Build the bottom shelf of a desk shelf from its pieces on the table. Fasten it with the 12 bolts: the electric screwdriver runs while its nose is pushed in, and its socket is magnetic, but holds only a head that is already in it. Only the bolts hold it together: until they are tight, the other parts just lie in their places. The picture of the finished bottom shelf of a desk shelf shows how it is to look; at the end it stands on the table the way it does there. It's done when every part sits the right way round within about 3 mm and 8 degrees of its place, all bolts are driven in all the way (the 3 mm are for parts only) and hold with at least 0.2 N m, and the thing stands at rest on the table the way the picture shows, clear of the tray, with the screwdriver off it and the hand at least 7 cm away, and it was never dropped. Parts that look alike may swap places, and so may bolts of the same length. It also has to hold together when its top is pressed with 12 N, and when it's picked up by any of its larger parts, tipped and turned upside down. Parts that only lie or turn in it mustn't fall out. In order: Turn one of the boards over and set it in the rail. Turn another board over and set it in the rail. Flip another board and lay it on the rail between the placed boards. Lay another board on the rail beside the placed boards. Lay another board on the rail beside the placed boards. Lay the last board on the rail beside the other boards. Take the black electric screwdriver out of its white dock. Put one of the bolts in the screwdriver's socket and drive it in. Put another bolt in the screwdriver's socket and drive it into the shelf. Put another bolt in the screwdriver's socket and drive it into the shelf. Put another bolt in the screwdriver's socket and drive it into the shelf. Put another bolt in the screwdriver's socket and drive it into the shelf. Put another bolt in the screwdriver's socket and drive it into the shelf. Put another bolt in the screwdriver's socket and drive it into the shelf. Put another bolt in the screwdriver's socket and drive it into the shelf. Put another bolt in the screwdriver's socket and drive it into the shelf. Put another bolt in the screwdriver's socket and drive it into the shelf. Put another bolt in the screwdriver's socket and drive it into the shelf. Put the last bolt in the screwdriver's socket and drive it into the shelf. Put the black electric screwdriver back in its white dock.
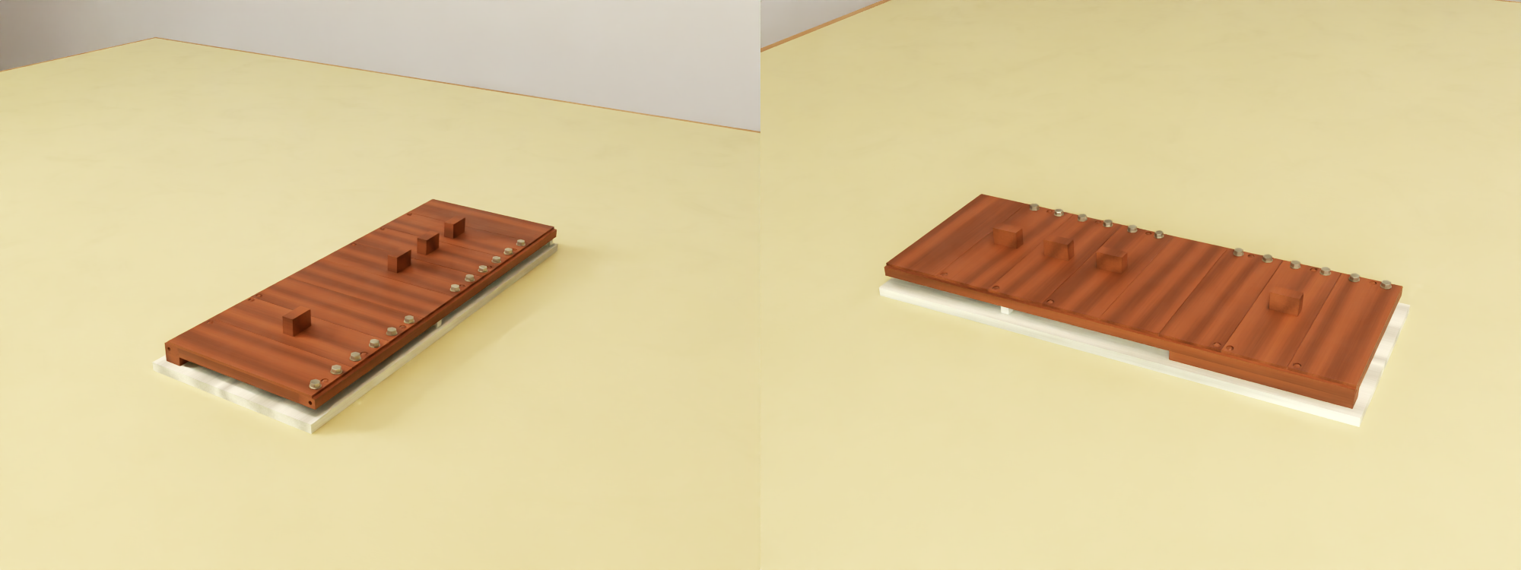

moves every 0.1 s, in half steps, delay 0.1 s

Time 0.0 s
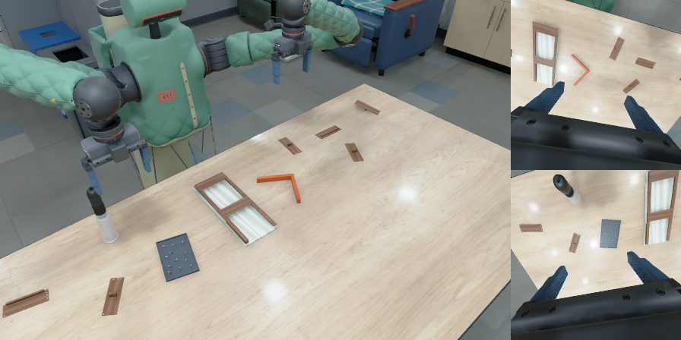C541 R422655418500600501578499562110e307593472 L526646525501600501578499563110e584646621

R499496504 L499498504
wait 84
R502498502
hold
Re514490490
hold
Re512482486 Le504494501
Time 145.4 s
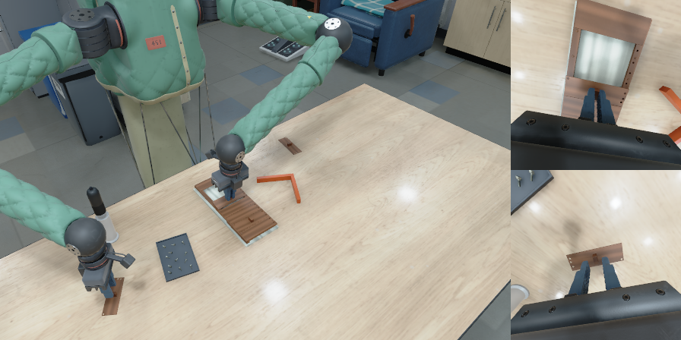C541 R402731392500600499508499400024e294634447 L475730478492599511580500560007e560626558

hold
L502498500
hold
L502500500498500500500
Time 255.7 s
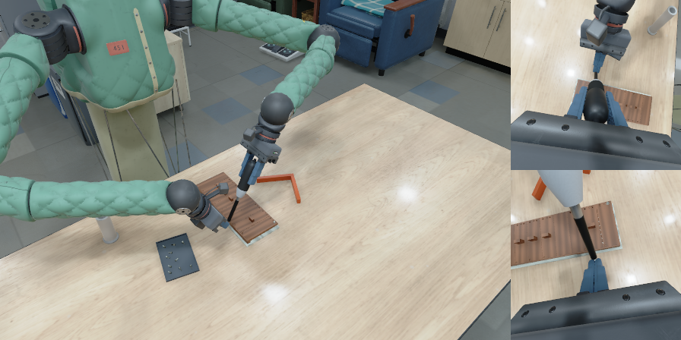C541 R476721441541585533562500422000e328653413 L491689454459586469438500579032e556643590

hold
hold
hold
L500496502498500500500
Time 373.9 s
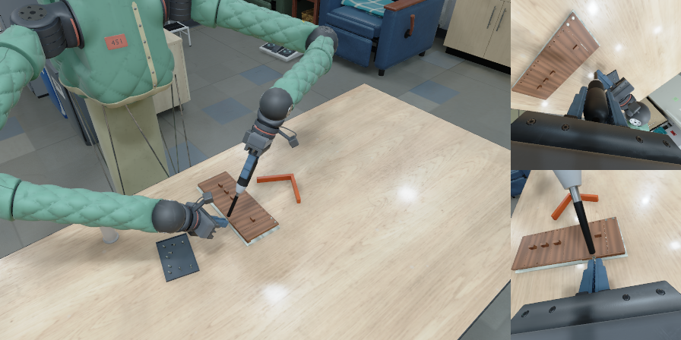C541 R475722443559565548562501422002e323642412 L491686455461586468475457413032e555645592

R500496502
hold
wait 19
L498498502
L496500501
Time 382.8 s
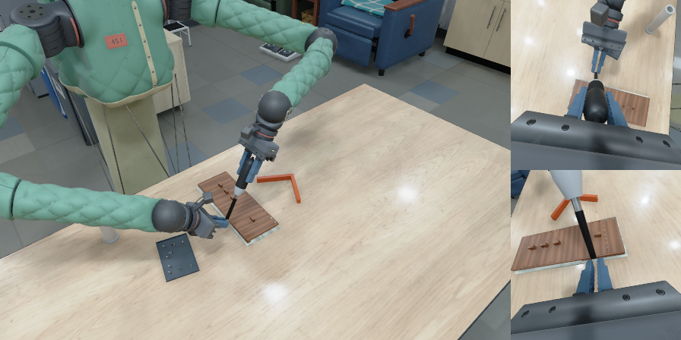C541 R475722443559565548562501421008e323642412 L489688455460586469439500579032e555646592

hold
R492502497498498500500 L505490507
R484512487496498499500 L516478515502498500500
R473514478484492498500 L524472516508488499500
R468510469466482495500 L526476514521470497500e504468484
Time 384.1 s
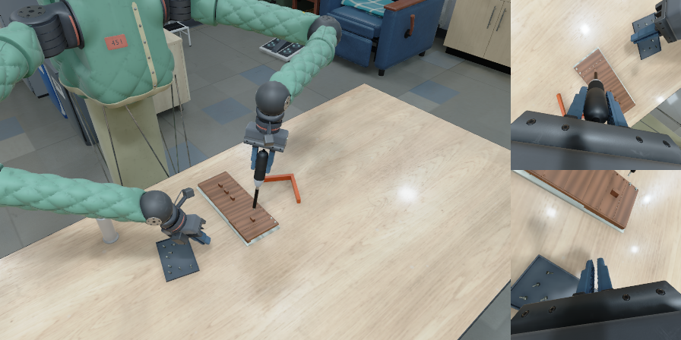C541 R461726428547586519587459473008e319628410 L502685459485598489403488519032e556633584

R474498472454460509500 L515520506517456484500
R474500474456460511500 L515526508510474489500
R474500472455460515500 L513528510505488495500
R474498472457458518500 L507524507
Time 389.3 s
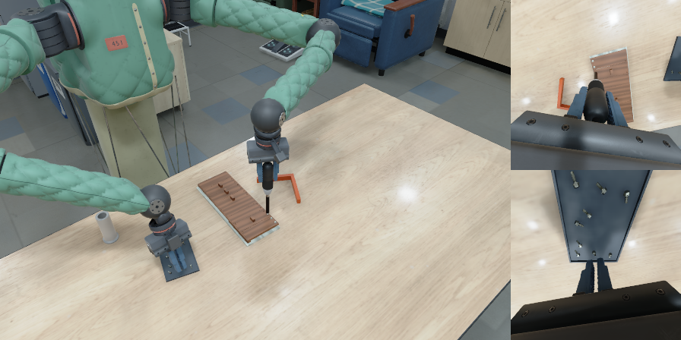C541 R446732411523593473577499563008e326614409 L506695460499600500401499486032e554633578

L500502502
L500500502
hold
hold
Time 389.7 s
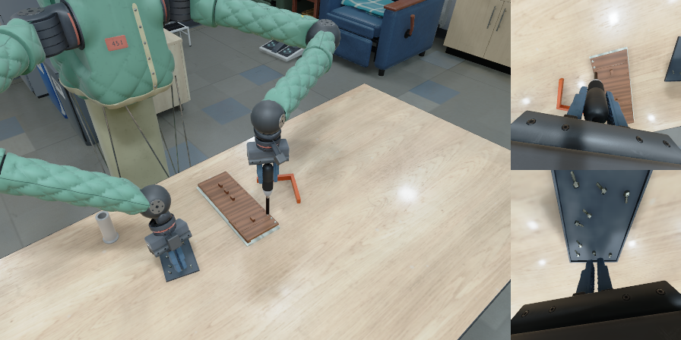C541 R446732411523593473577499563008e326614409 L506696460499600500401499486032e554634578

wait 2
L499496504
L501500504
hold
L499498504
hold
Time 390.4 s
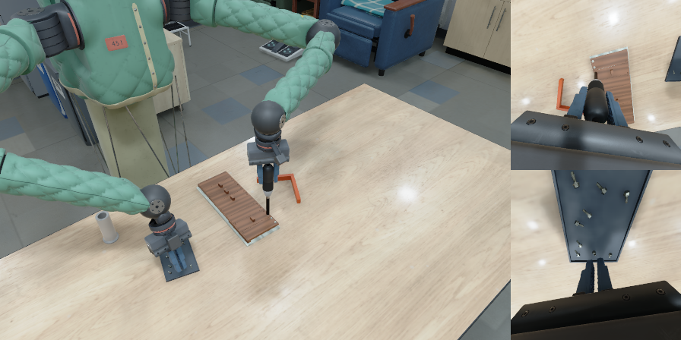C541 R446732411523593473577499563008e326614409 L507696460499600500401499486032e554634578

hold
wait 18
R500500502 L500498502
R502504502498500500500 L500500502
R502504502 L500504502
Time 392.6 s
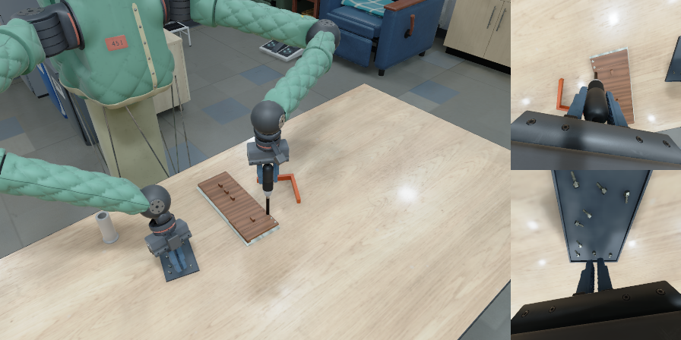C541 R446733411524593473577499563008e326615409 L507696460499600499401499485032e554634578

R499504504 L500506502
R500504502 L500506502
R500504502 L500506502
R500502502 L500508502
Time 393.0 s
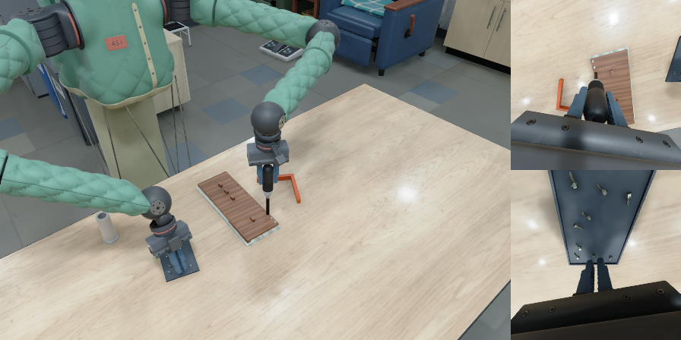C541 R446734411524593472577500563008e327616409 L507697460499600500401499486032e554635578

R500502502
R500502502
R500502502
R500500502
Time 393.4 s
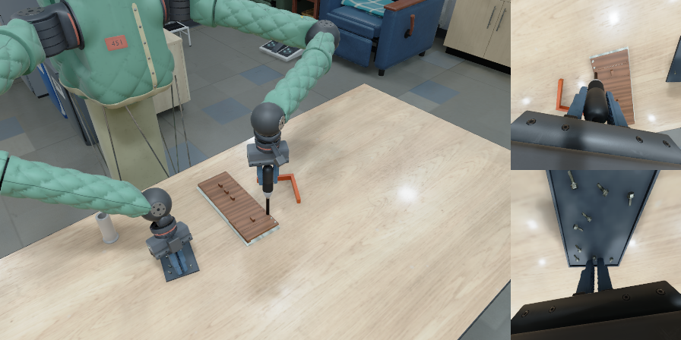C541 R446735411524593472577499563008e327617409 L507697460499600500401499486032e554635578

hold
R500498502500498500493 L499506504
hold
L501504504
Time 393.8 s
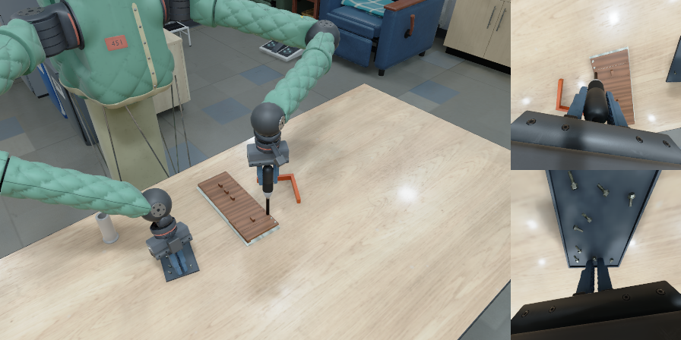C541 R446736411524593472577499564006e327617409 L507698460499600500401499485032e554635578

hold
hold
hold
L500506502
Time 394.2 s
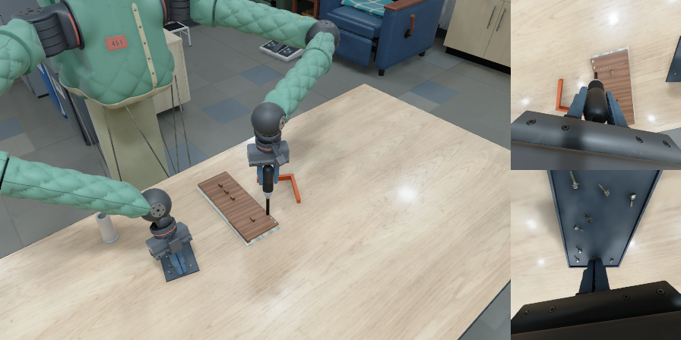C541 R446736411524593472577499564002e327617409 L507698460499600499401499486032e554635578

hold
hold
hold
hold
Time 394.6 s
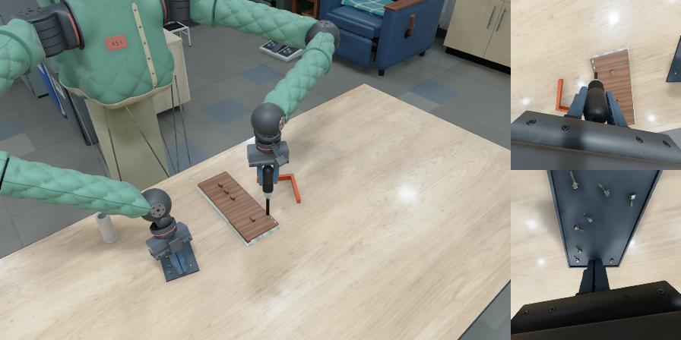C541 R446736411524593472577499564002e327617409 L507698460499600500401499485032e554635578

hold
hold
hold
L499506504
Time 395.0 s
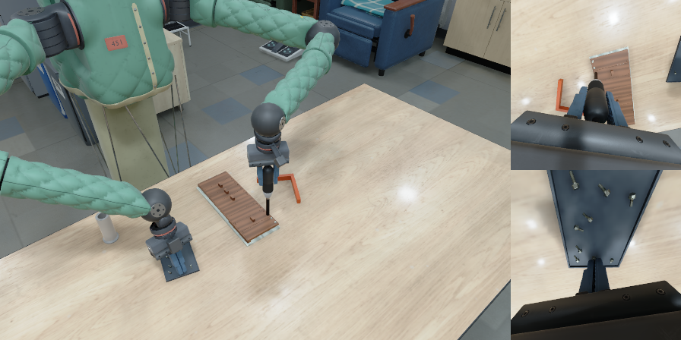C541 R446736411524593472577499564002e327617409 L507698460499600500401499485032e554635578

hold
hold
hold
hold
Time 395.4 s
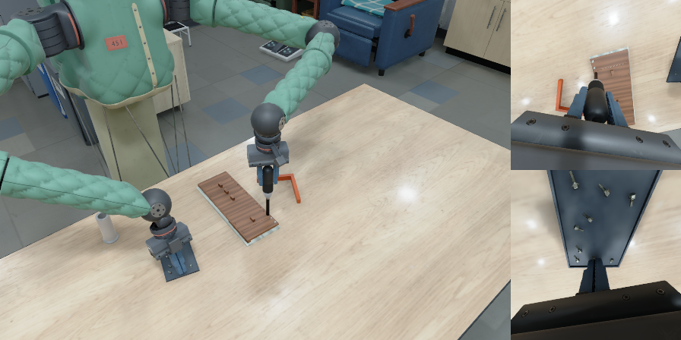C541 R446736411524593472577499564002e327617409 L507698460499600499401499486032e554635578

hold
L500504502500500500500
hold
hold
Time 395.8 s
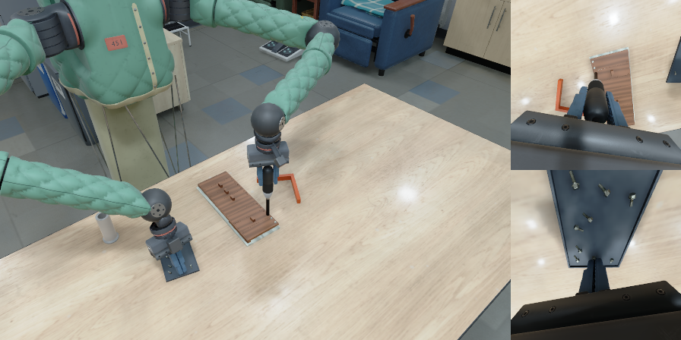C541 R446736411524593472577499564002e327617409 L507698460499600499401499485032e554635578

hold
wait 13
R501492504 L499502504
R503474507500502500500 L499496504
R508460511505510497500 L504494499502500502500
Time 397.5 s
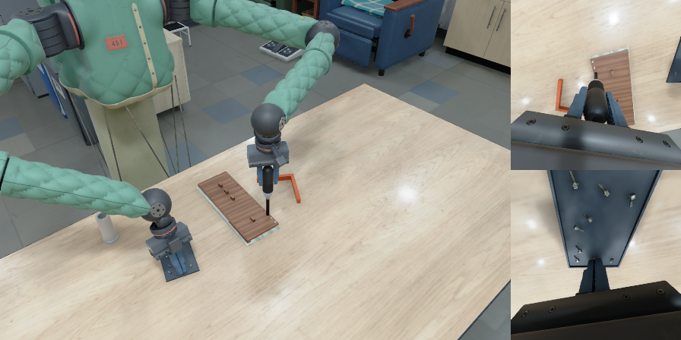C541 R446735411524593472577499564002e327617409 L507698460499600499401499485032e554635578

R517460521514526490500 L510496487509500507500
R522470528522540485500 L517498478516500513500
R524476530527550482500e506522501 L523500471522500516500
R522482530527552482500 L525502469524500516500
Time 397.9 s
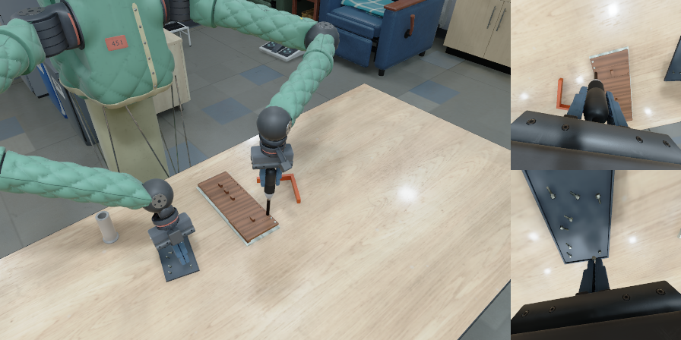C541 R449728414525594477587489549002e325616409 L509697457493599508401494485032e552635574

R519486531529550484500 L523504469522500514500
R519490533529550484500 L520506473522500516500
R521488536530552486500e510530502 L518508472520500515500
R523490536530552488500 L516508476518500515500
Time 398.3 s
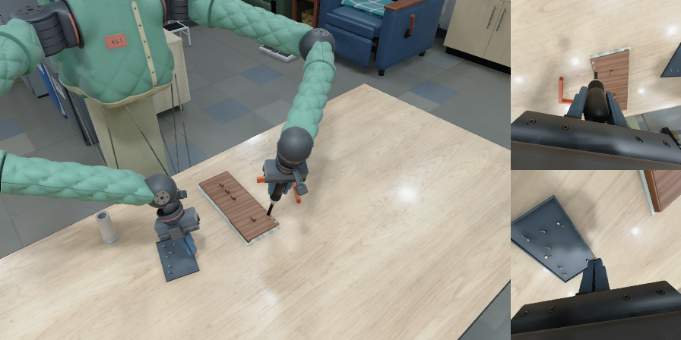C541 R454725420530594486595471508002e323621409 L514699451480594527403484483032e547636561

R523492536532552489500 L515508480516500515500
R523492536532552491500 L514504486515500510500e468500443
R523492538531552493500e516530500 L507494493507500505500e480484458
R524492540531550493500 L504482499
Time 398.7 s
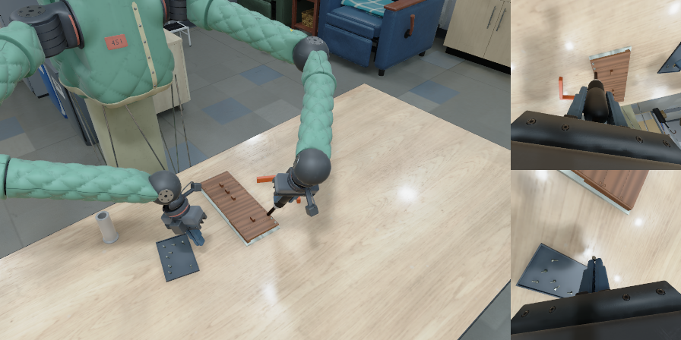C541 R458724426533594495589467469002e324627410 L517701446471587539405477481032e541637551

R526490540533550493500 L504472501
R524494540535550495500 L502476500
R524494540535550497500e522530503
R526494540533548499500 Le487500480
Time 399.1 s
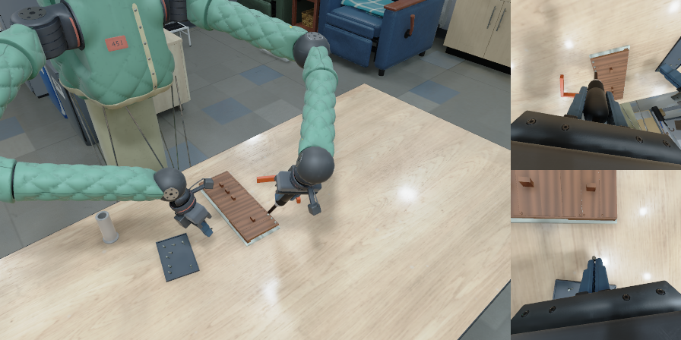C541 R464723435538592506565478427002e325633410 L518698445470587540405476480032e541633550

R528492541532546501500
R528490541528538500500
R523490532516524500500
R518490525508512501500
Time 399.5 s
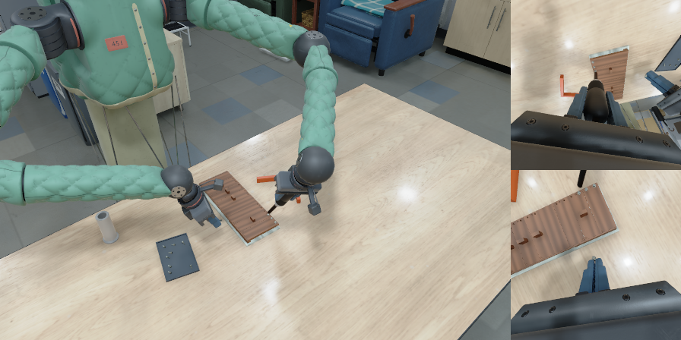C541 R470722443541590514536498407002e328637411 L518698444470587540405476480032e541632550

hold
hold
hold
hold
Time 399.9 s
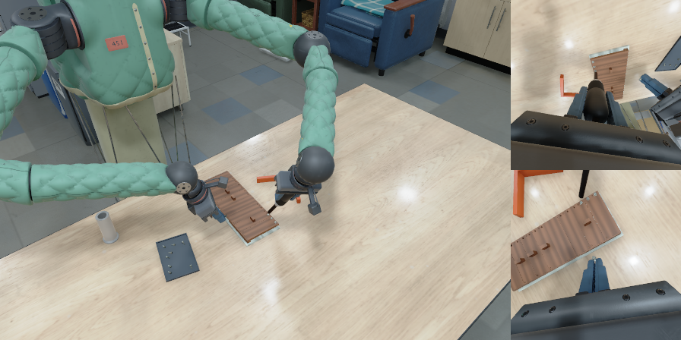C541 R473721446542590515531501405002e331638411 L518698445470587540405476480032e541632550

hold
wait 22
L499494504500498500500
L499478504500492500500
L495460505496484497500
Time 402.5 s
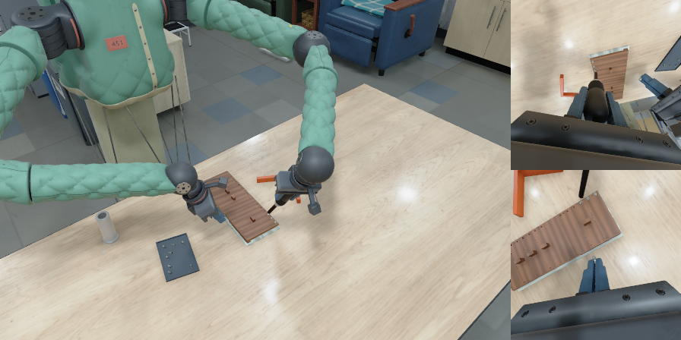C541 R473721446542590515531501405002e331638411 L518698445470587540405476480032e541632550

L484450510493468495500
L473450516491450493500
L464452521489440494500
L458460520490438498500
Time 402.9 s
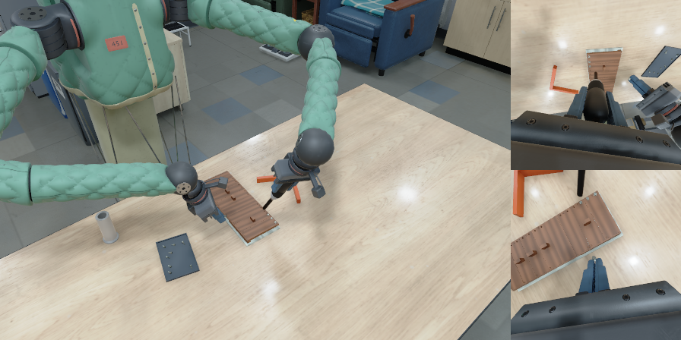C541 R473721446542590515531501405002e331638411 L515691446466589531409478464032e546630558

L457468520491436503500
L455474517493436507500
L453482519495436509500
L451490519496438514500
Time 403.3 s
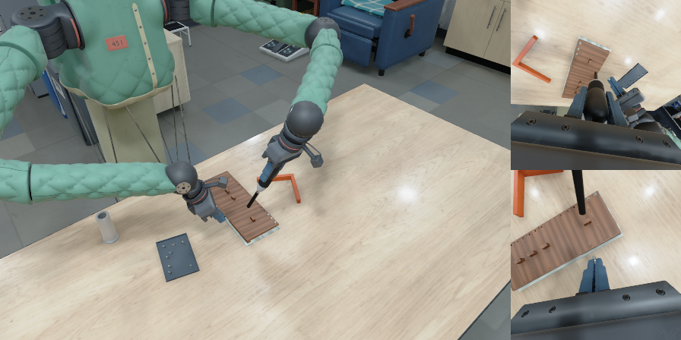C541 R473721446542590515531501405002e331638411 L505683450457590504439474425032e553630573

L453502513496452514500
L461510506498470510500
L467516501499484506500
L480516497
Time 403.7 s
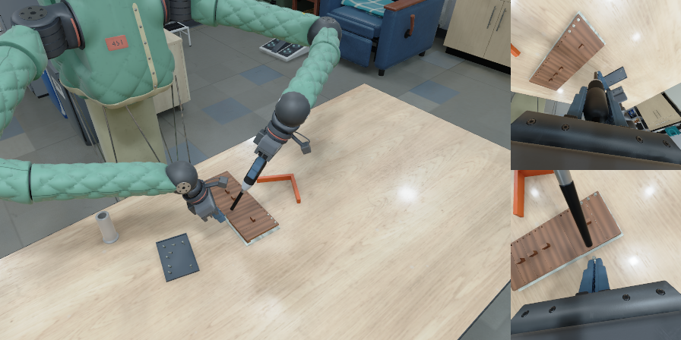C541 R473721446542590515531501405002e331638411 L496683453452586486471469409032e556634583

L490510498500500500500
hold
L497496504
hold
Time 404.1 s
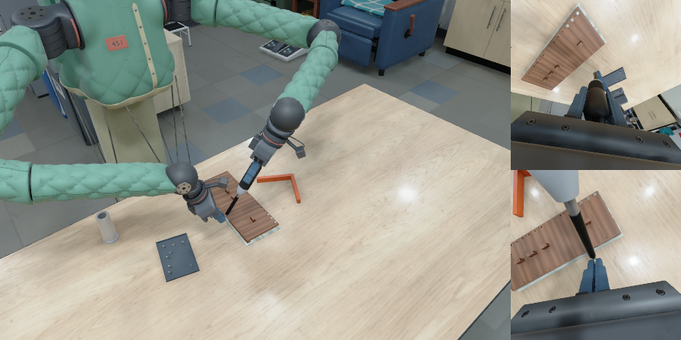C541 R473721446542590515531501405002e331638411 L493687452452586484474469409032e555636583

hold
R500496502
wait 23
L498498502
L498500500
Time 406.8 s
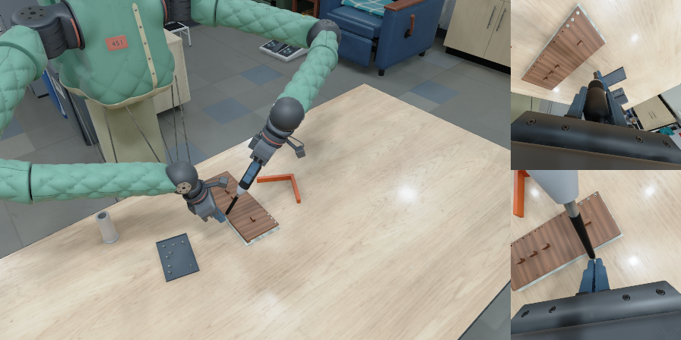C541 R473721446542590515531501405002e331638411 L493687452452586484474469409032e555636583

L498502500
L496502499
hold
L496500501
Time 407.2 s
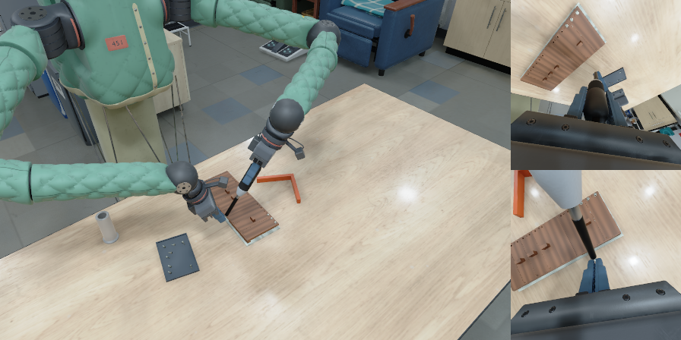C541 R473721446541590515531501405002e331638411 L493688452452586484474469409032e555636582

L496500501483528495500e496510489
L497500504461566488500
L497498504451586486500
L497500504448592484500
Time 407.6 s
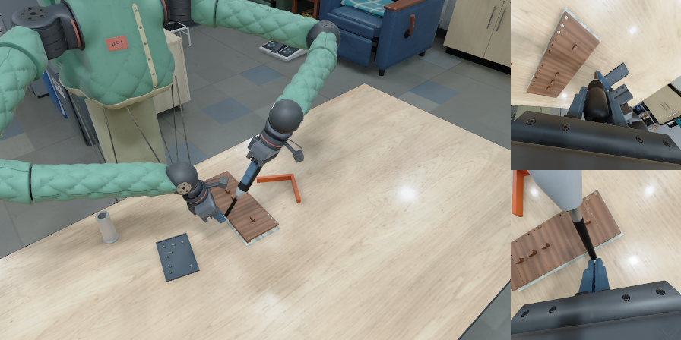C541 R473721446541590515531501405002e331639411 L492688452452586484452459422032e555637582

L498500502446594484500
L498498502448594484500
L498498502448594484500e492520489
L498498502446594484500
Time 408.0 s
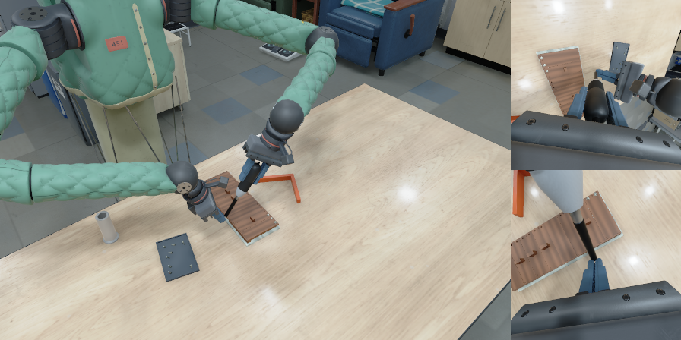C541 R473721446541590515531501405002e331639411 L492688452451585484415449489032e554642583

L500498502448592484500
L499498504448592484500
L498496502453582487500
L498498502473548492500
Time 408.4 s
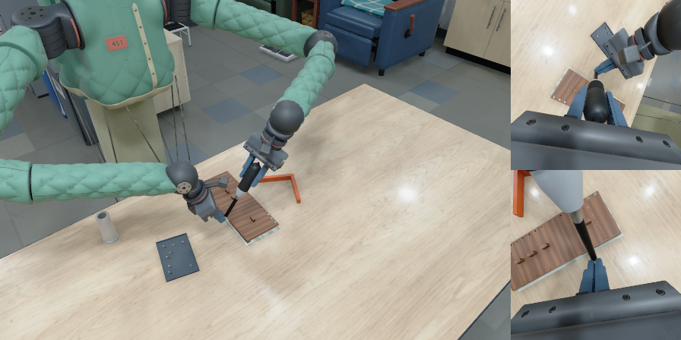C541 R473721446541590515531501405002e331638411 L492688452450585485425466556032e553646583

L498496502
hold
hold
hold
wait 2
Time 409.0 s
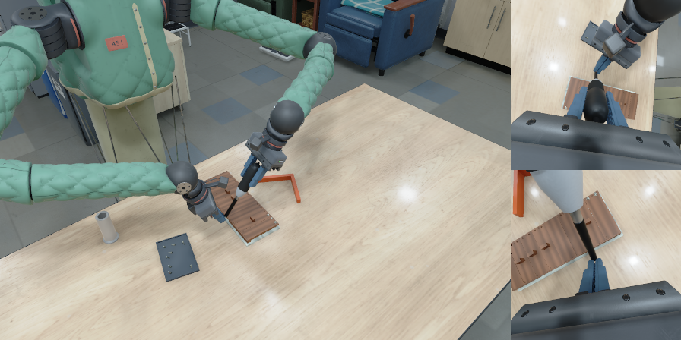C541 R473721446541590515531501405002e331638411 L492688452450586485444481580032e553647583

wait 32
R500498502500500498514
R500498502500500498507
hold
hold
hold
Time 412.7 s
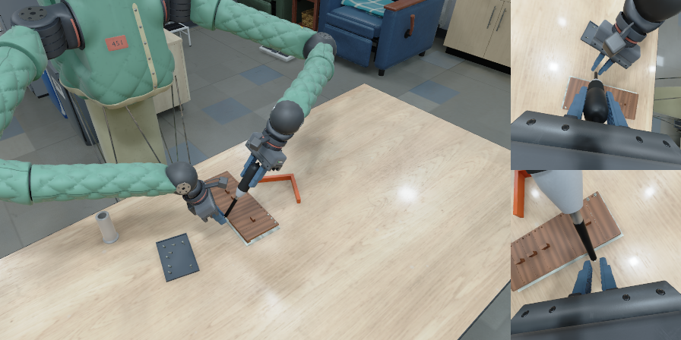C541 R473721446542589515531501405013e330639411 L492688452450585485444481580032e553647583

hold
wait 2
R496500499498500502500 L503492505
R486510488496496501500 L513482508500498500500
R477516476492488501500 L522474514505492497500
